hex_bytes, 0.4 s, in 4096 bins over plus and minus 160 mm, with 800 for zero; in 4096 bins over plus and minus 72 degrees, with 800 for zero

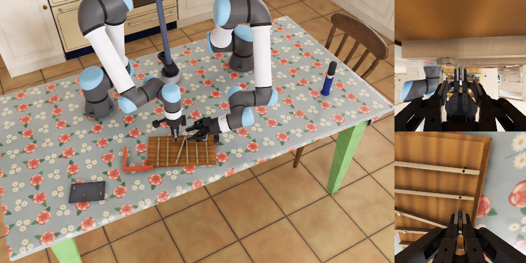R -120 1349 1218, 1 100 0, -14 0 99, 5. L -50 1328 1219, -93 37 0, 0 -1 -100, 48. Camera 2151, -1 73 68, 100 1 0

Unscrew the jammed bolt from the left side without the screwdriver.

800800800800800800FEA80080080080080080070B
